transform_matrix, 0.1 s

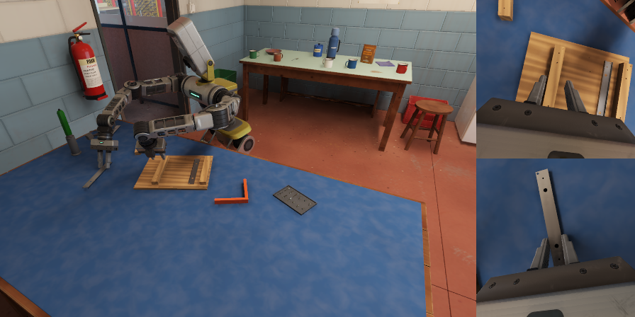R 647 -3 16, 38 32 -87, 64 -77 0, 25. L 467 208 87, -35 -36 -87, -73 68 1, 37. Base. Camera 873 1196 734, -56 -62 -55, -74 67 -1
right matrix: 0.664 0.642 0.383 0.647 0.555 -0.767 0.323 -0.003 0.501 -0.002 -0.865 0.016; gripper: 0.025
left matrix: -0.589 -0.730 -0.346 0.467 -0.635 0.684 -0.360 0.208 0.499 0.008 -0.866 0.087; gripper: 0.037
base: 0.000 0.000 0.000

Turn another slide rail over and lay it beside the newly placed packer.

right matrix: 0.664 0.642 0.383 0.646 0.550 -0.767 0.330 -0.003 0.506 -0.008 -0.863 0.037; gripper: 0.000
left matrix: -0.493 -0.772 -0.401 0.470 -0.665 0.632 -0.398 0.203 0.561 0.071 -0.825 0.091; gripper: 0.042
